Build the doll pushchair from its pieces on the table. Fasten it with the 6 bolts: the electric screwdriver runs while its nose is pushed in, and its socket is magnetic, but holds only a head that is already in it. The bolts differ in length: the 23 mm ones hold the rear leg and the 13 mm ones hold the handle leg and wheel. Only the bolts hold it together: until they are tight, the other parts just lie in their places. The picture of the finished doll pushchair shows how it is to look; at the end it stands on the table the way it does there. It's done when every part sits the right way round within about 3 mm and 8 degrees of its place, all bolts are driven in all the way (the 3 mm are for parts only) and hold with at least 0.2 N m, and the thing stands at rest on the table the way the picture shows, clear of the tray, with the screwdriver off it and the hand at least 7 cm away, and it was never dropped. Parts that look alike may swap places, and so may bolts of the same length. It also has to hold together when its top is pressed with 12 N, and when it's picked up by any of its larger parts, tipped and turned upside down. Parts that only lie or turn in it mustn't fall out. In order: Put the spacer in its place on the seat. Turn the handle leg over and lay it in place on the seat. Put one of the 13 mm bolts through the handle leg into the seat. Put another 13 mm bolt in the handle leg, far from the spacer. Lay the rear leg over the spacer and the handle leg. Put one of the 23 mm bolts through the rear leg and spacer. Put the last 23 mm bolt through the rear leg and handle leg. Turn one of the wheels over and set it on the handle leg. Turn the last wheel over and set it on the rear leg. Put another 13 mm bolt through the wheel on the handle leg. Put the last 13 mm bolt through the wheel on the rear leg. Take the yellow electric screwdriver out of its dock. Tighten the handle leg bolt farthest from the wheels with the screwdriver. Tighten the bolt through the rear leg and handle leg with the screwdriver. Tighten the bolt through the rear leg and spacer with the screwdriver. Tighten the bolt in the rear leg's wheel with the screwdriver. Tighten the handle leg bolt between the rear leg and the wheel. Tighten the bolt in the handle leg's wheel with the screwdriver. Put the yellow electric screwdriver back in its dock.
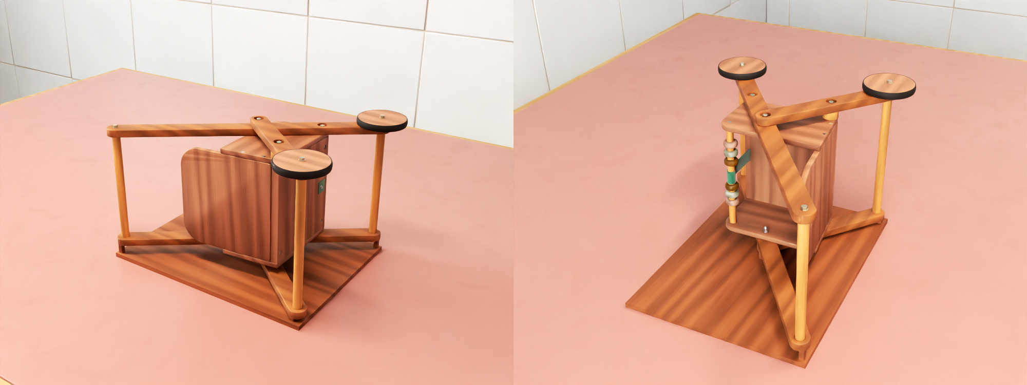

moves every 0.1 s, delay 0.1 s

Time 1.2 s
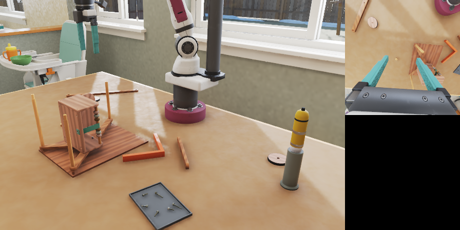C524 R420557523501600500574499432080

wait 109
R498502499
R495505498500499500500
R489511496500497500493
R481519493500495500500
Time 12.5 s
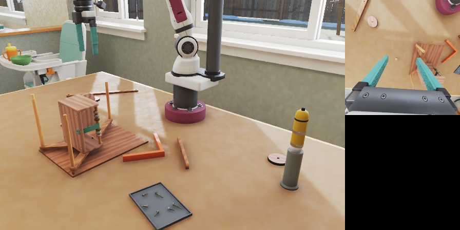C524 R417559523501600500575499434080

R474526491500494500486
R470534490500493500500
R470539488500492501493
R471541487500492501500
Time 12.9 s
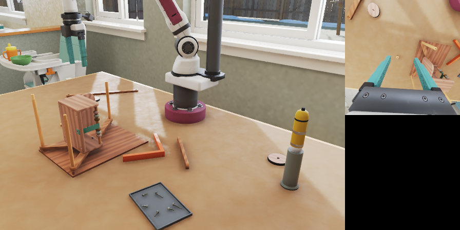C524 R404575517502600501582498443059

R474542486500493501493
R476543486500493502500
R478544486499493502494
R480545487499493502500
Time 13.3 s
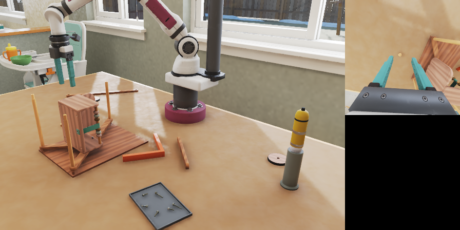C524 R395591512502600501587498451046

R482546487499493502493
R485545487499493501500
R489543488499494501497
R493539489499496502500
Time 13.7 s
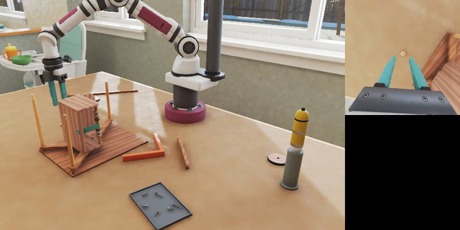C524 R389610507502600501591498459036

R496532492500497502500
R498521496
R499511499
hold
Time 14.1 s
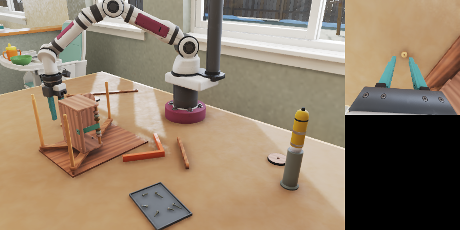C524 R388620505501600501592499462036

hold
hold
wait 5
R501501500
R502502501
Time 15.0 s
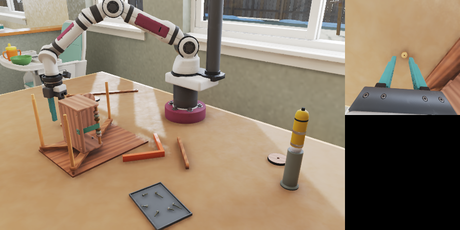C524 R388620505501600501592500462036

R504504502
R505506503
R504507502
R502506502
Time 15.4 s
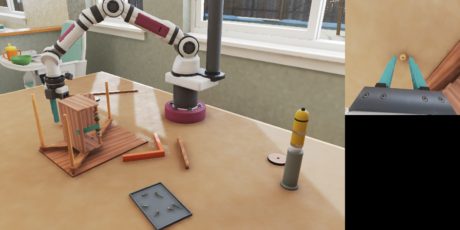C524 R390623506501600501592500462036

R500506501
R500506500
R501504499
R501503500
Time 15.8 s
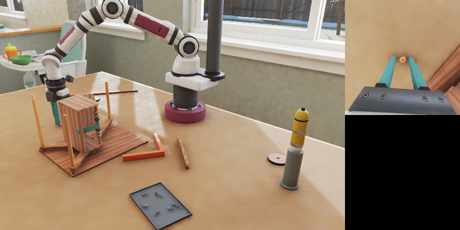C524 R390625506501600501592500462036

hold
R500501500
R500500500500500500464
hold
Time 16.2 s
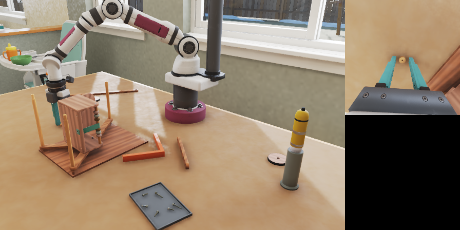C524 R390625506501600501592500462036

R500500500
hold
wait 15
R500500500
R500497500
